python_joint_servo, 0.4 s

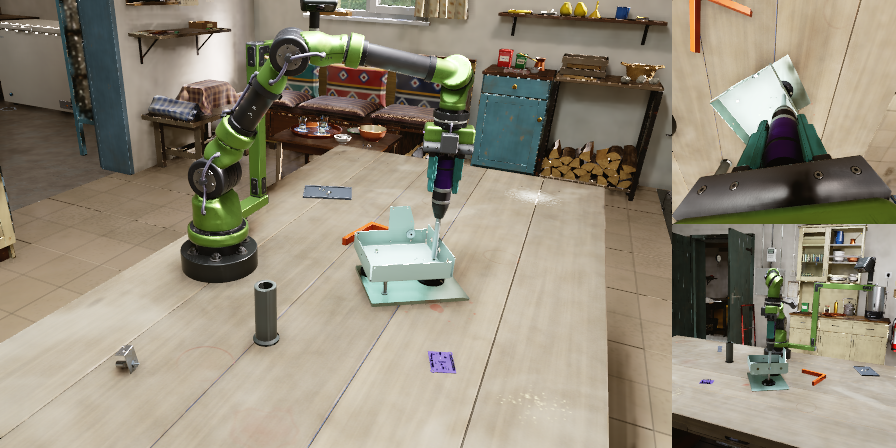R joints -5 28 20 74 -39 96 70, 453 145 990, 1 -2 -100, 96 27 0, 37. Camera 668 -895 1361, -36 84 -41, 91 41 4
arm.servo_j([-0.084, 0.493, 0.353, 1.289, -0.688, 1.672, 1.229])
arm.gripper.move(0.037)

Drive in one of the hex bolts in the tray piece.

arm.servo_j([-0.076, 0.488, 0.355, 1.306, -0.675, 1.658, 1.228])
arm.gripper.move(0.000)
